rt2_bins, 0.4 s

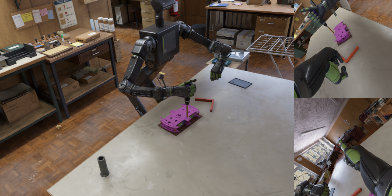R 511 -320 1032, 25 97 4, 96 -26 7, 0, tips 66 95 80, 22 42 74, 5 40 73, -12 38 72, -28 41 73. L 473 9 892, 0 0 -100, 0 100 0, 4, tips 18 -33 106, 18 -61 107, 7 -43 74, -10 -40 66, -21 -39 60. Base. Camera 1198 -1470 1759, -59 62 -52, 76 64 -9

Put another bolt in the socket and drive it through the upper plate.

0 128 128 126 128 128 128 255 128 128 128 128 128 128 128 128 128 128 128 128 128 128 128 128 128 128 128 128 128 244 128 128 128 128 128 128 128 128 128 128 128 128 128 128 128 128 128 128
